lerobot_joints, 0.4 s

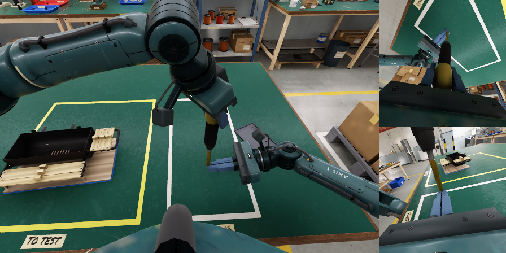R joints 25 50 -51 99 -46 50 -94, 393 -82 82, 1 98 -20, 100 -1 0, 1. L joints 91 16 -76 110 80 -82 37, 397 -76 270, 24 -37 -90, 84 54 0, 35. Torso joints 362. Base. Camera 111 -5 532, 70 -4 -71, -6 -100 0
{"right_j1.pos": 25.1, "right_j2.pos": 49.6, "right_j3.pos": -51.1, "right_j4.pos": 98.5, "right_j5.pos": -46.1, "right_j6.pos": 50.2, "right_j7.pos": -93.7, "right_grip.pos": 1, "left_j1.pos": 90.8, "left_j2.pos": 15.5, "left_j3.pos": -76.0, "left_j4.pos": 109.8, "left_j5.pos": 79.7, "left_j6.pos": -82.2, "left_j7.pos": 37.3, "left_grip.pos": 31, "t1.pos": 362.1, "forward.pos": 0.0, "left.pos": 0.0, "turn_left.pos": 0.0}

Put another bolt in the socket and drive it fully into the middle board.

{"right_j1.pos": 25.0, "right_j2.pos": 49.5, "right_j3.pos": -50.9, "right_j4.pos": 98.5, "right_j5.pos": -46.0, "right_j6.pos": 50.2, "right_j7.pos": -93.9, "right_grip.pos": 0, "left_j1.pos": 89.1, "left_j2.pos": 17.0, "left_j3.pos": -74.4, "left_j4.pos": 106.6, "left_j5.pos": 86.7, "left_j6.pos": -79.6, "left_j7.pos": 15.4, "left_grip.pos": 0, "t1.pos": 362.4, "forward.pos": 0.0, "left.pos": 0.2, "turn_left.pos": 0.0}
